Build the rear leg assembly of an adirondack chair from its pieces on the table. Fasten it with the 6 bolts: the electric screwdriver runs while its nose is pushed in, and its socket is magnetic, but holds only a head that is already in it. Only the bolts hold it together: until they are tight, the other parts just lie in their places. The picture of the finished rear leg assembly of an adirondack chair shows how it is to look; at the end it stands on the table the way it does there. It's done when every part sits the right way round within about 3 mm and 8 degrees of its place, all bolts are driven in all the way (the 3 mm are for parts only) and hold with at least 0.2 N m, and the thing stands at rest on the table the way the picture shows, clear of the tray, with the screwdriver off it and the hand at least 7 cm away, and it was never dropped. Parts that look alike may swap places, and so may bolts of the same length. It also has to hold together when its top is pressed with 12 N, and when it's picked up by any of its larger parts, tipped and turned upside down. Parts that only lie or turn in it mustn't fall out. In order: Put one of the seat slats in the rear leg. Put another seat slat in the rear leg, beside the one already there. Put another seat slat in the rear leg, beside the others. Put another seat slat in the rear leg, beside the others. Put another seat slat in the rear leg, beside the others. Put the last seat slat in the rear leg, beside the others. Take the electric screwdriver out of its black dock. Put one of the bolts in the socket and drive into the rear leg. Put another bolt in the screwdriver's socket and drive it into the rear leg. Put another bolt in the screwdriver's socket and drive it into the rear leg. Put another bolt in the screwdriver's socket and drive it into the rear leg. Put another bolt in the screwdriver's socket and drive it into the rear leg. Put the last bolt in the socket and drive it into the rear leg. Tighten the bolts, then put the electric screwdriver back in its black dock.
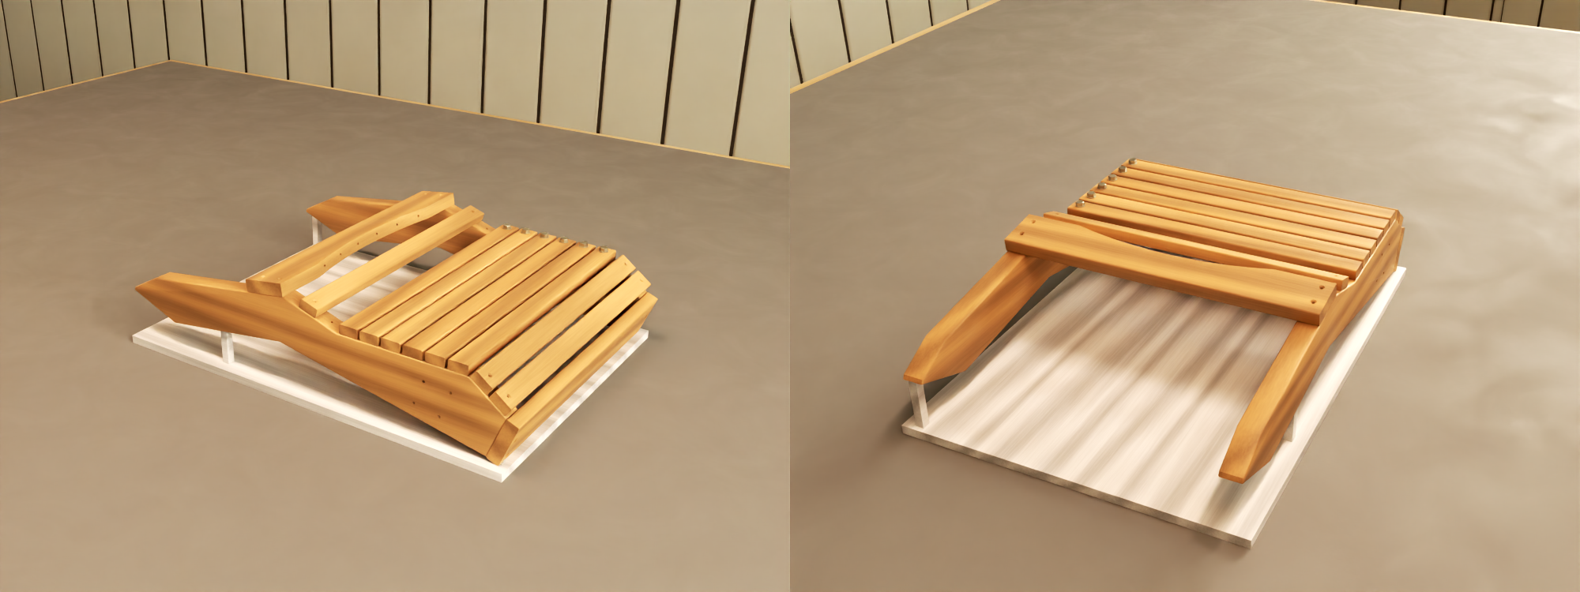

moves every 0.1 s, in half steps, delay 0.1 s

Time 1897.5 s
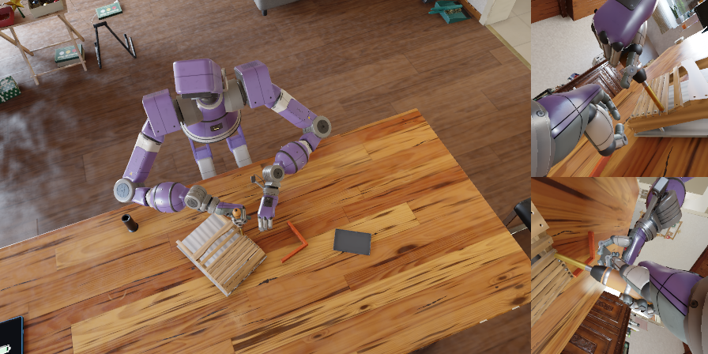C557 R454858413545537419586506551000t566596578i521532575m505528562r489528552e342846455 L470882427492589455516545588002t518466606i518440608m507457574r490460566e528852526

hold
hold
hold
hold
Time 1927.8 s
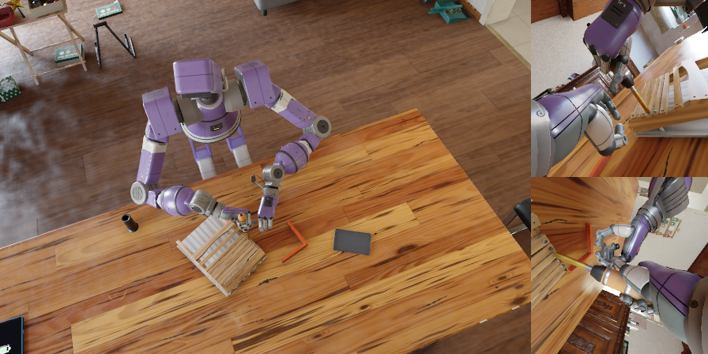C557 R460857408546536419586505551000t566596578i521532575m505528562r489528552e353859460 L470882427492589455516545588002t518466606i518440608m507457574r490460566e528852527

hold
hold
hold
Re475460469
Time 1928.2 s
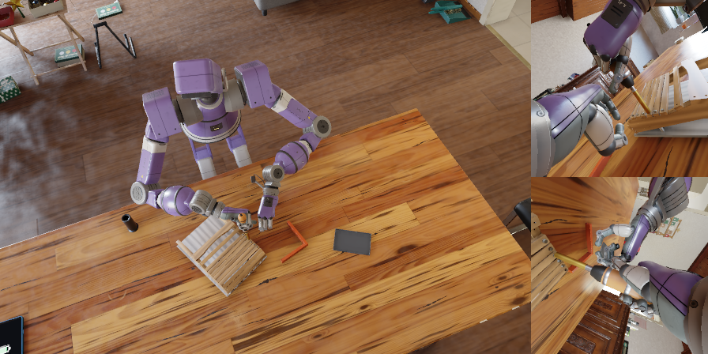C557 R460857408546536419586505551000t566596578i521532575m505528562r489528552e353859460 L470882427492589455516545588002t518466606i518440608m507457574r490460566e528852527

hold
R499498499
hold
hold
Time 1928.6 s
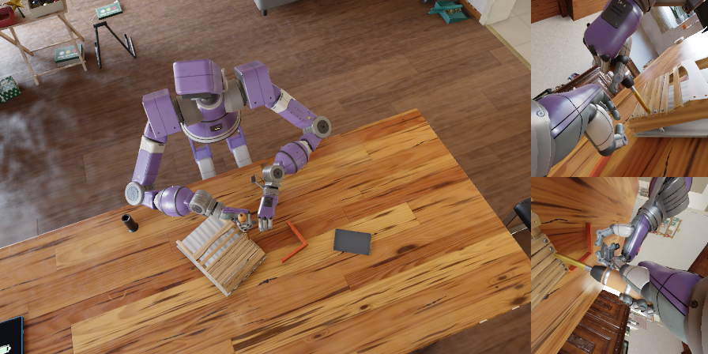C557 R460857408546536419586505551000t566596578i521532575m505528562r489528552e350854456 L470882427492589455516545588002t518466606i518440608m507457574r490460566e528852526

hold
hold
hold
hold
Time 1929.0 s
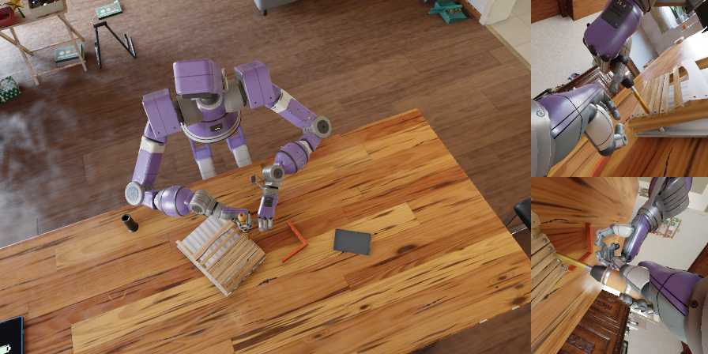C557 R460857408546536419586505551000t566596578i521532575m505528562r489528552e350854456 L470882427492589455516545588002t518466606i518440608m507457574r490460566e528852526

R500500500
hold
hold
hold
hold
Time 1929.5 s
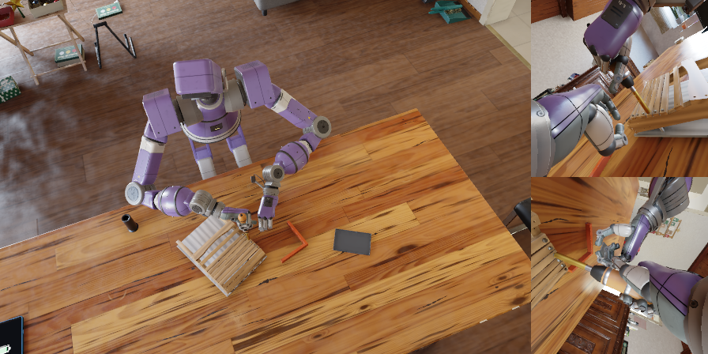C557 R460857408546536419586505551000t566596578i521532575m505528562r489528552e350854456 L470882427492589455516545588002t518466606i518440608m507457574r490460566e528852526

hold
hold
hold
hold
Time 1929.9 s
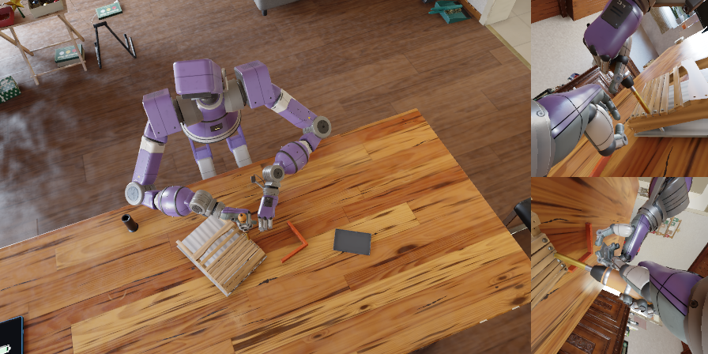C557 R460857408546536419586505551000t566596578i521532575m505528562r489528552e350854456 L470882427492589455516545588002t518466606i518440608m507457574r490460566e528852526

hold
hold
hold
hold
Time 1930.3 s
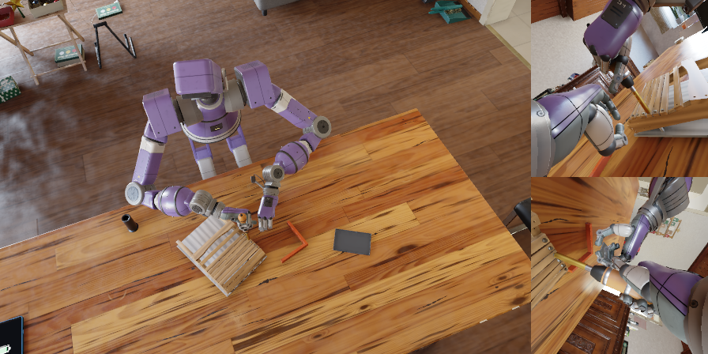C557 R460857408546536419586505551000t566596578i521532575m505528562r489528552e350854456 L470882427492589455516545588002t518466606i518440608m507457574r490460566e528852526

hold
hold
hold
hold
